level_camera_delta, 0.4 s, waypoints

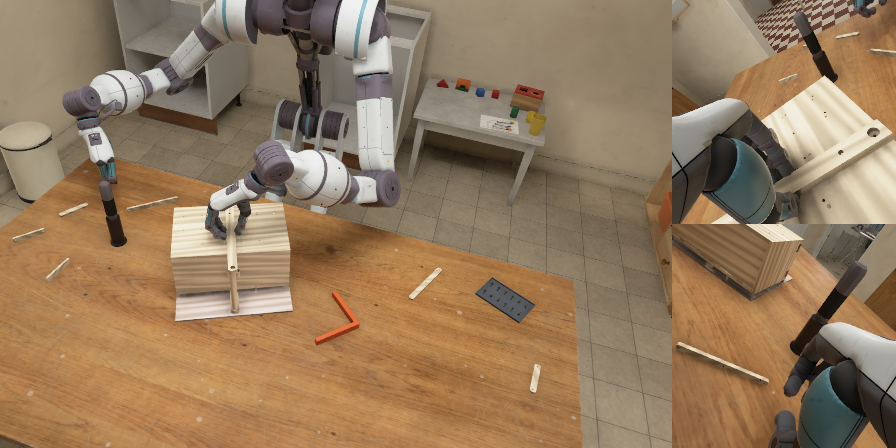R -631 1062 1377, 9 100 4, 37 0 -93, 9, tips 24 38 133, 26 79 135, 8 55 93. L -206 968 1063, 1 100 -4, 98 0 19, 17, tips 22 -38 153, 30 -75 154, 6 -76 154. Base. Camera 1150, 6 65 75, 100 -8 0

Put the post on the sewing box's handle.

R501500500500500500499t500500500i500500500m500499500 L500500500499499500497t500500500i500500500 B500500500
